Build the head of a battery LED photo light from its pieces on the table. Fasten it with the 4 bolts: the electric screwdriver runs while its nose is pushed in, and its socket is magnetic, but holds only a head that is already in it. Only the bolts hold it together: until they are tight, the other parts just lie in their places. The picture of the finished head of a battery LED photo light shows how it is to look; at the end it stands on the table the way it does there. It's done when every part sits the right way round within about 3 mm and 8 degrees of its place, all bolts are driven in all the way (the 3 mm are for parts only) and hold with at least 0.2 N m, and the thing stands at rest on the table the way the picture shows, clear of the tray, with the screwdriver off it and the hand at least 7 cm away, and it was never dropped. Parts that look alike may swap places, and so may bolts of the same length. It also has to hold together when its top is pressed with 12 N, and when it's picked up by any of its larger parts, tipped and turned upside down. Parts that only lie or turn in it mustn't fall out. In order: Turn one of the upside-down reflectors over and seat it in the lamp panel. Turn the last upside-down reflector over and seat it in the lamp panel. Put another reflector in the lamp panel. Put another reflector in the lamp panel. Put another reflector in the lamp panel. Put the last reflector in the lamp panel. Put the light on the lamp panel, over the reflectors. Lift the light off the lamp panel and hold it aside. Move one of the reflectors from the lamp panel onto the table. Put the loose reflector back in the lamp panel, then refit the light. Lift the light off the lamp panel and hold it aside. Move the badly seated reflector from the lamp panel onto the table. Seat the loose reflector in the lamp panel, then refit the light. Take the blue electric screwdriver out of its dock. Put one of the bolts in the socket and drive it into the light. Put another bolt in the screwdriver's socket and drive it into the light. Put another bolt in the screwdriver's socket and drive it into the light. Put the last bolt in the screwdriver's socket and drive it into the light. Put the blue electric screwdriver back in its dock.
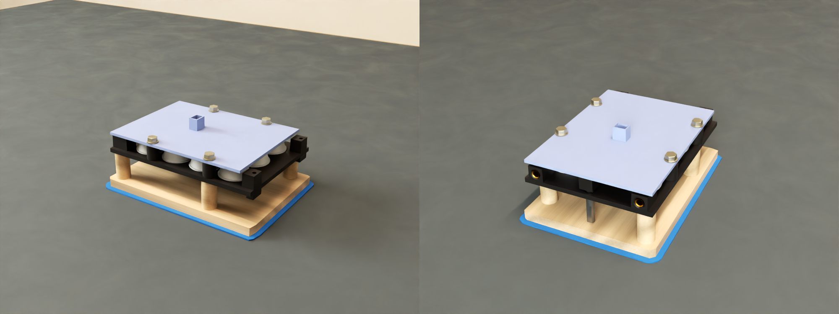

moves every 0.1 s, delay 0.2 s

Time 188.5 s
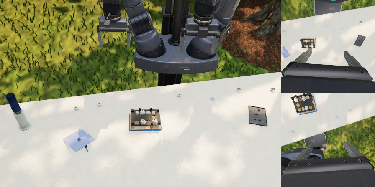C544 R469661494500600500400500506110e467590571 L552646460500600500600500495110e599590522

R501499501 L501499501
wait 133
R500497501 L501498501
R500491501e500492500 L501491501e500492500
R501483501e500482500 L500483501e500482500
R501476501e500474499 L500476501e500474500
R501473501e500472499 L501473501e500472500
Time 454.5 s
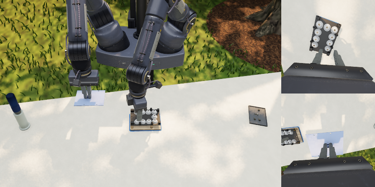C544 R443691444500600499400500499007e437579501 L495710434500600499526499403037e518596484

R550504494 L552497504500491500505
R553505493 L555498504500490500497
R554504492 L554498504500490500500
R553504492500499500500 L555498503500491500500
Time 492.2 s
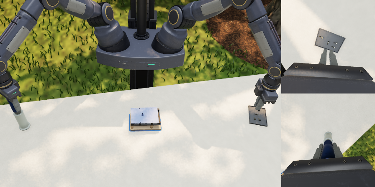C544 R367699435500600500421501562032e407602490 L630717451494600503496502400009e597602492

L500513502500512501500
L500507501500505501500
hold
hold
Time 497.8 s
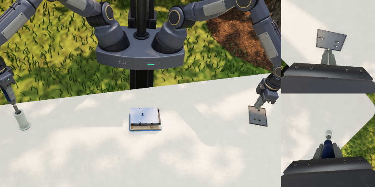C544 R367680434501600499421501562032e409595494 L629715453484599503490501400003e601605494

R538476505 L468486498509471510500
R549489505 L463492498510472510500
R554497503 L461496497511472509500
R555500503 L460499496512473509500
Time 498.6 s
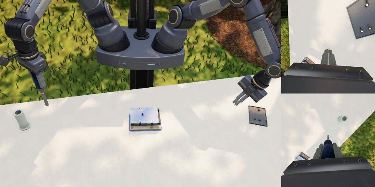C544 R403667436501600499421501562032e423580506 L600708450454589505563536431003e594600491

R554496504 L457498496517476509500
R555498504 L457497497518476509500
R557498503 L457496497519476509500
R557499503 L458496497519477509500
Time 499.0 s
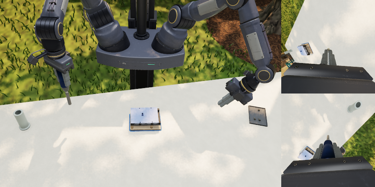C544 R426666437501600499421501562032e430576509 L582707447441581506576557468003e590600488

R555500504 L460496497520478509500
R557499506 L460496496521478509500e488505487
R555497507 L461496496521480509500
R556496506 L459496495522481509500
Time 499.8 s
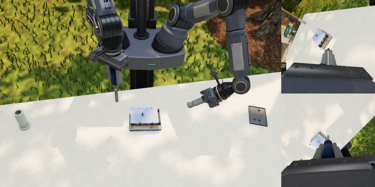C544 R475665440500600500421501562032e448575508 L547705443419559506552566555003e581603479

R553500503 L459498498526485509500
R543505502 L462500500526487508500
R533510503 L462502501527487508500e485515486
R518514502 L462506501528488509500
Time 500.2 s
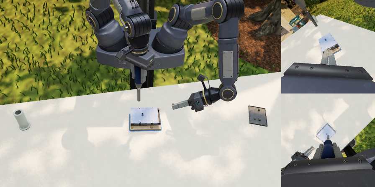C544 R498665441500600500421501562032e460577506 L530704441411545506528544585003e576608473

R505514500 L463510501526489508500
R499508500 L464512502521492506500
L467512503515495504500
L474508503507498502500
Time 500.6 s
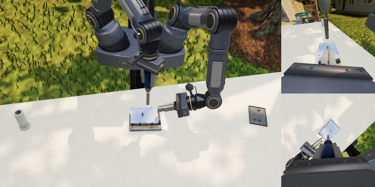C544 R505672441501600500421501562032e466580503 L514708441405531506510509599003e570616467

L482504502502499501500
L492500502
L497499501
hold
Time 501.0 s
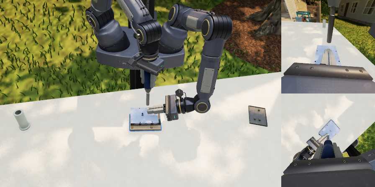C544 R504672442501600500421501562032e466580503 L504711442404528506506499600003e567621464

hold
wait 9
R499500501
R499506502
R499511502501500500500
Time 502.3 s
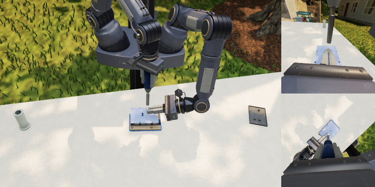C544 R504672441501600500421501562032e466580503 L504711442404528506506500600003e566621464

R499512502
R500509501
R500506501 L500499501
R499503501
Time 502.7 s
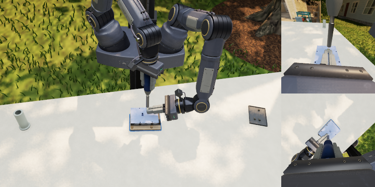C544 R504676442501600500421500562032e467582501 L504711442404528506506500600003e566621464

hold
R499499501
hold
hold
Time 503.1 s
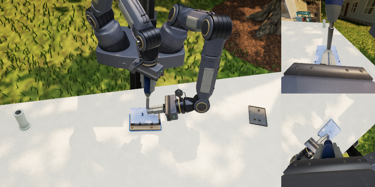C544 R504678442501600501421500562032e467582500 L504711442404528506506500600003e566621464

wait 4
R499500498
R500500497
R501500502
R502499506
R498499505
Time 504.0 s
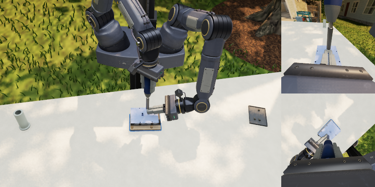C544 R505678441500600502421499562032e468583499 L504711441404528506506500600003e566621464

R495500501
R498500497
R502500498
R503500503
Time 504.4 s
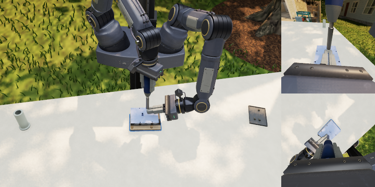C544 R504678442502600500421501562032e467582501 L504711442404528506506500600003e566621464

R499500506
R496500503
R495500498
R498501498
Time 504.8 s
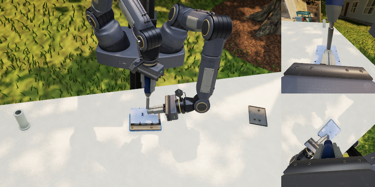C544 R504678442501600499421501562032e468582501 L504711442404528506507500600003e566621464

R501500501500497501500
R501500502499487501500
R500500502499477500500
R499500501500473499500
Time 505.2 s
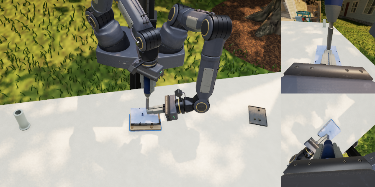C544 R504678441500600501419500559032e467582500 L504711442404528506506500600003e566621464

R499500501500472500500
R500500501500471500500
R500500501500471500500
R499499501500472499500
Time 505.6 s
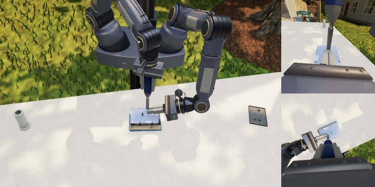C544 R504678442500600500403500523032e464583498 L504711442404528506506500600002e566621464

R499500501500472499500
R499500501500472499500
R500500501500473500500
R500500502500472500500
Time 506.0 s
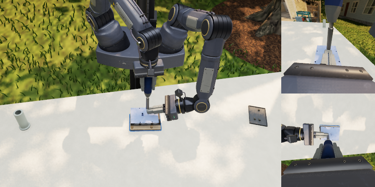C544 R504678442501600501402501481032e461584496 L504711442404528506506500600002e566621464

R500499501500474499500
R499498501500484499500
hold
hold
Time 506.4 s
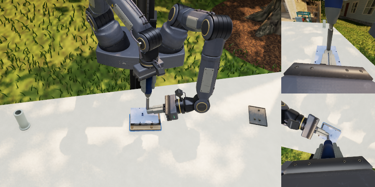C544 R504679442500600501416501445032e458585494 L504711442404527506506500600003e566621464

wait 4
L499500501500500500514
L499500501500500500506
hold
hold
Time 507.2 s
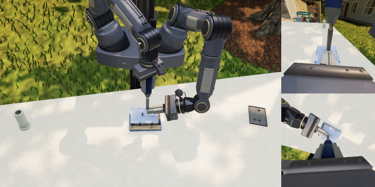C544 R504679442501600501417501444032e458585494 L504711442404527506506500600003e566621464

hold
hold
R499497501
R499492501
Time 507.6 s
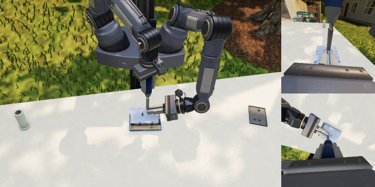C544 R504678442501600501417501444032e458585494 L504711442404527506506500600007e566621464

R500486501
R500480501
R500477500
R502480494
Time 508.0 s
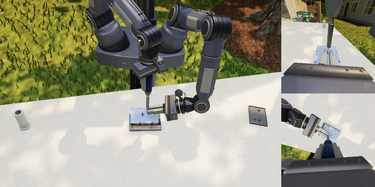C544 R504675442501600501417501444032e457584495 L504711442404527506506500600007e566621464

R506488487500500501500
R511498478
R512507474
R508518481
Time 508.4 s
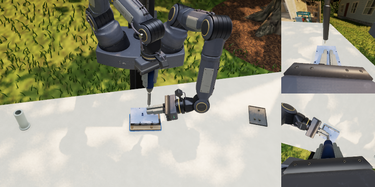C544 R506668437500600501417501444032e458584495 L504711442404527506506500600007e566621464

R504524490
R501522497
R500515501
R499507502
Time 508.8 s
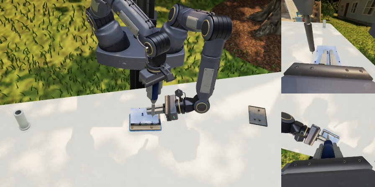C544 R510677430500600501417500444032e464591488 L504711442404527506506500600007e566621464

hold
hold
hold
hold
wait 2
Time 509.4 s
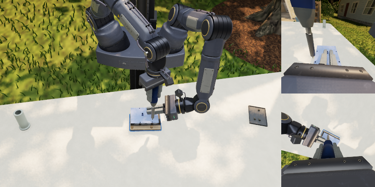C544 R510680430500600501417500444032e464593487 L504711442404527506506500600007e566621464

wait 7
R499499501
R499503503
R499508505
R499509504
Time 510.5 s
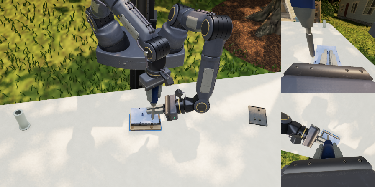C544 R510680430500600501417501444032e464593487 L504711442404527506506500600007e566621464

R499506502
R499503501
R499502501
hold
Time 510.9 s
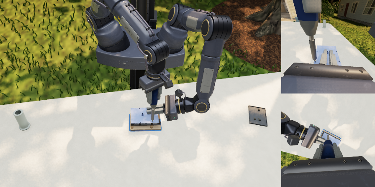C544 R510684431500600501417501444032e464593486 L504711442404527506506500600007e566621464

hold
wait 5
R500499501
R500500501
R500500501
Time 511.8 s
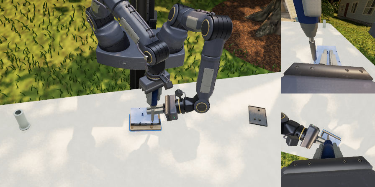C544 R510685431500600501417500444032e464594486 L504711442404527506506500600007e566621464

R500500502
R500500503
R499500503
R497500502
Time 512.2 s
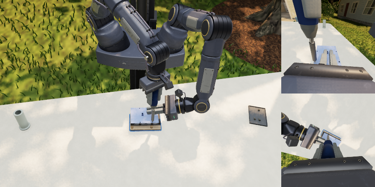C544 R510685431500600501417500444032e465594486 L504711442404527506506500600007e566621464

R496500501
R497500499
R500500498
R502499499
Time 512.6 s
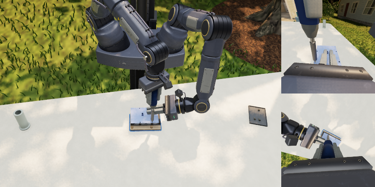C544 R509685431500600501417501444032e464593486 L504711442404527506506500600007e566621464

R503498501
R502498503
R500499504
R498500503
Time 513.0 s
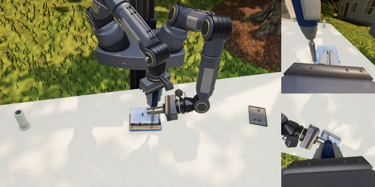C544 R510686431499600501417500444032e465594485 L504711442404527506506500600007e566621464

R498500501
R498500500
R499500500
hold
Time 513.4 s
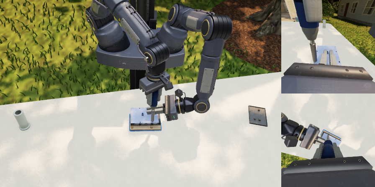C544 R510686431500600501417500444032e465594486 L504711442404527506506500600007e566621464

hold
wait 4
R499501501
R499504501
R499506501
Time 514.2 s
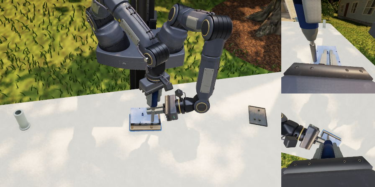C544 R510687431500600501417501444032e465594485 L504711442404527506506500600007e566621464

R499506501
hold
R499504501
hold
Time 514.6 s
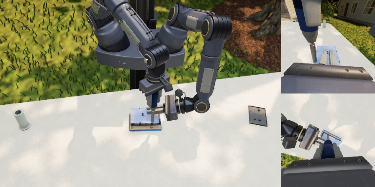C544 R510688431500600501417501444032e465595485 L504711442404527506506500600007e566621464

hold
hold
R499505501
L500502501499500497500
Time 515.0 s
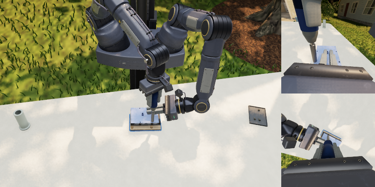C544 R510688431500600501417501444032e465595485 L504711442404527506506500600007e566621464

L501508500499500493500
L501511500499500493500
L500508501499500496500
L499504501
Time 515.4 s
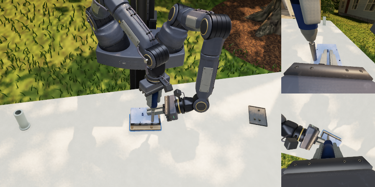C544 R510688431500600501417501444032e465595485 L504714442406533506506500600007e565620464

L499501501
hold
hold
hold
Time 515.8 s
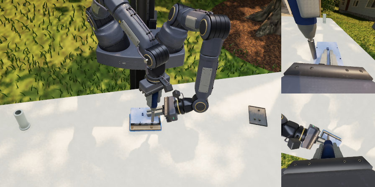C544 R510688431500600501417501444032e465595485 L504715442407535506506501600007e565621464

R499505501
hold
hold
hold
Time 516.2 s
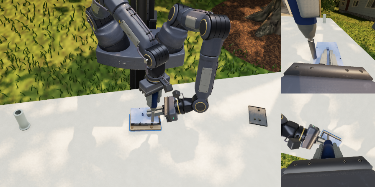C544 R510688431500600501417501444032e465595485 L504715442407535506506501600007e565621464

hold
hold
hold
hold
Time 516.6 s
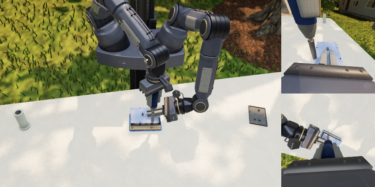C544 R510688431500600501417501444032e465595485 L504715442407535506506501600007e565621464

hold
hold
hold
hold
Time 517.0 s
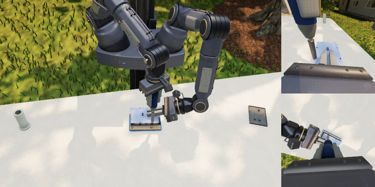C544 R510688431500600501417501444032e465595485 L504715442407535506506501600007e565621464

hold
hold
hold
hold
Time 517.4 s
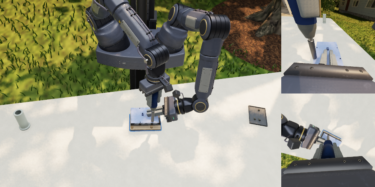C544 R510688431500600501417501444032e465595485 L504715442407535506506501600007e565621464

hold
hold
hold
hold
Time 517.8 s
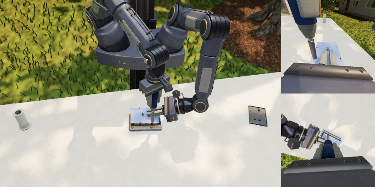C544 R510688431500600501417501444032e465595485 L504715442407535506506501600007e565621464

hold
hold
hold
hold
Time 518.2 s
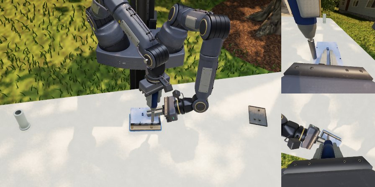C544 R510688431500600501417501444032e465595485 L504715442407535506506501600007e565621464

hold
hold
hold
hold
